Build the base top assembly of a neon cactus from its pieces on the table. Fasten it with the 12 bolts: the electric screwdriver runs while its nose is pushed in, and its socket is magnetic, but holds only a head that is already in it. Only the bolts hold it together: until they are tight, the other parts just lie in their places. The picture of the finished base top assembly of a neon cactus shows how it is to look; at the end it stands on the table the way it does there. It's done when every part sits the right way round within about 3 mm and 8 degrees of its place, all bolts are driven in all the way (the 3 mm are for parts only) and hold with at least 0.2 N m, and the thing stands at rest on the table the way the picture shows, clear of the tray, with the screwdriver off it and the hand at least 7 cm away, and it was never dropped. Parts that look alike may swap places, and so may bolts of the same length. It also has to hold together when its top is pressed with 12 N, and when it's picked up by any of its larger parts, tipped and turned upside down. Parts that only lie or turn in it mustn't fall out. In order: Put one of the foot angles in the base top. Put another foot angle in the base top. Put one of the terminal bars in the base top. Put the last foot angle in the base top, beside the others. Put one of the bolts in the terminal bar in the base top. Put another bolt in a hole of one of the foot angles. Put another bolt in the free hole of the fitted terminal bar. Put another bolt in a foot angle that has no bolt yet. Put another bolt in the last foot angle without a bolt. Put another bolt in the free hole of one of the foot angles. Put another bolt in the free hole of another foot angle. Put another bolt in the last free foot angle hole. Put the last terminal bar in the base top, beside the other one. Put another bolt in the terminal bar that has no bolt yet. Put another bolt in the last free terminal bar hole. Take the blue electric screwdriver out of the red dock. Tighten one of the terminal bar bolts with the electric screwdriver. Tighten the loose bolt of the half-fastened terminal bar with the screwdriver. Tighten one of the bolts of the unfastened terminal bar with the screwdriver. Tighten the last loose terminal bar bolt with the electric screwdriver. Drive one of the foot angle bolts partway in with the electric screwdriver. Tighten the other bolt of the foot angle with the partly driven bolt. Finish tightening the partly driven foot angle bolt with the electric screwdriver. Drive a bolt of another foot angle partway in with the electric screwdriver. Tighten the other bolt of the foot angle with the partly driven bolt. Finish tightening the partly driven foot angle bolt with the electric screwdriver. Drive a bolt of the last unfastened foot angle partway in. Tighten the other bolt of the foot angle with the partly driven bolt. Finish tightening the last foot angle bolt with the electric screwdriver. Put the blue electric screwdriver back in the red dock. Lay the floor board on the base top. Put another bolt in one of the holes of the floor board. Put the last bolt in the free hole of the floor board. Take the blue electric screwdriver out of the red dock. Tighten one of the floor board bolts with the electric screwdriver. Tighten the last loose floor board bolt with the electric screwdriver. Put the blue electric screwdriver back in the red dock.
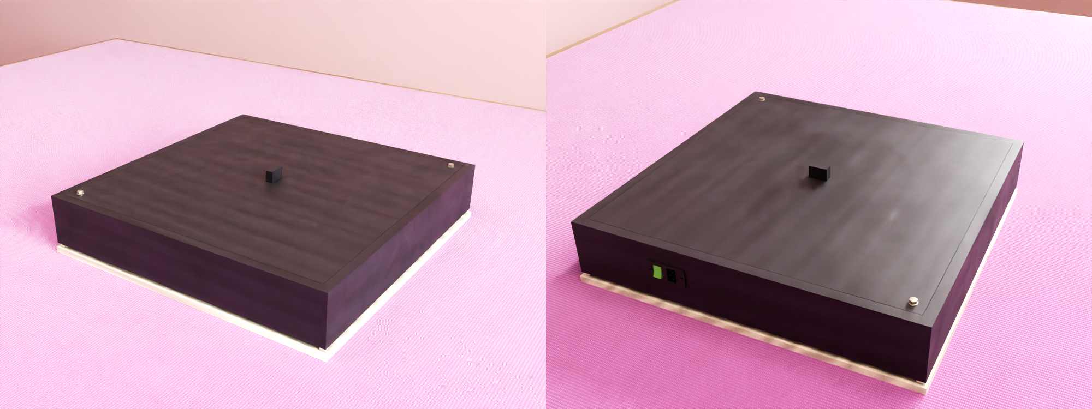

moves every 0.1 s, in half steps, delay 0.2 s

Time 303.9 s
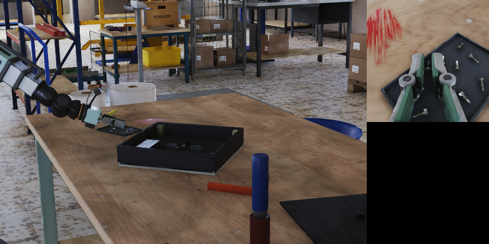C514 R439640802593536513513501401010e366605799

hold
R500504500
R500500500
hold
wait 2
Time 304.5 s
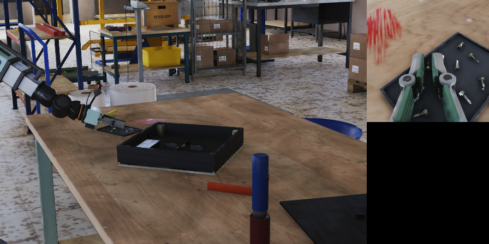C514 R439640802593535513513501401010e366606799

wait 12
R500500500500500500490
hold
hold
hold
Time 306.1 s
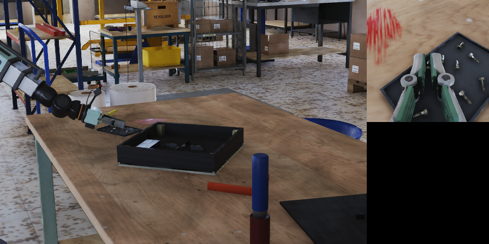C514 R439640802593536513513501401007e366606799

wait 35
R500498500
R500492500
R500484500
R500474500
R501462498
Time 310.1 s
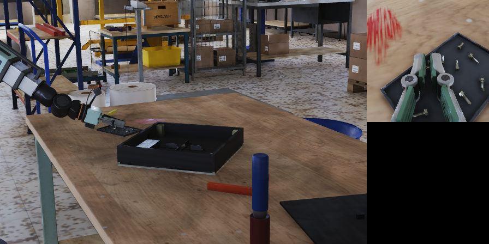C514 R439640802593536513513500401006e366605799

R506446494499498502500
R512436486499496506500
R522432478499492511500
R528438470498490512500
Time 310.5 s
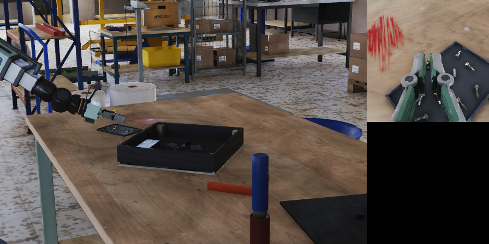C514 R439634802592536513514500401006e366601799

R530446464498488515500
R529456466497490514500
R521470471498492512500
R514482483
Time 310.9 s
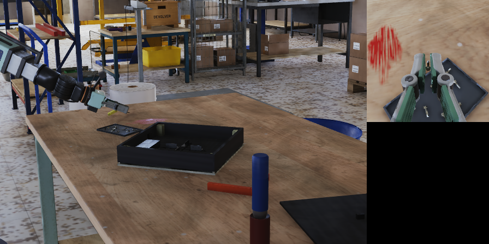C514 R443624798589542518519501402006e370590794

hold
hold
R501500498
hold
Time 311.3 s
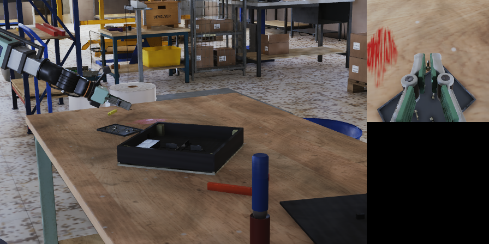C514 R446621795586546520522501402006e374585790

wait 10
R501498498499500502500
R507494492500496504500
R514486483497492510500
R527478469496488516500
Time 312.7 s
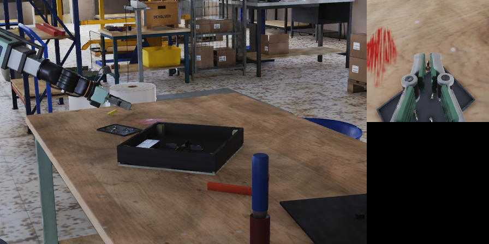C514 R446621795586547520522500402006e374585789

R538468453494484522500
R550466436492480530500
R559464421489476535500
R565468413486472536500
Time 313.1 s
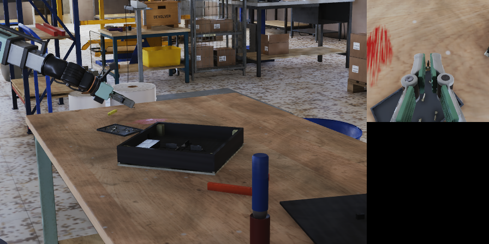C514 R449618792582552524527500404006e380580785

R568472408484472537500
R570478409484470537500
R574480411481472538500
R573484412481472538500
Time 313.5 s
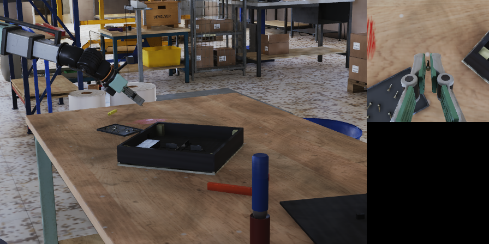C514 R458613780567568530540501409006e397570771

R574486413479472537500
R574488413479470534500
R575490412477470533500
R575492412475470532500
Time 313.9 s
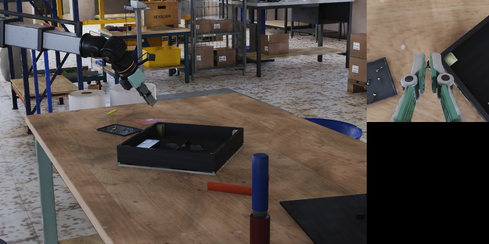C514 R471610764545583531555501417006e419561757

R575496409475470532500
R575500409472472533500
R576502407472472530500
R576504407470472529500
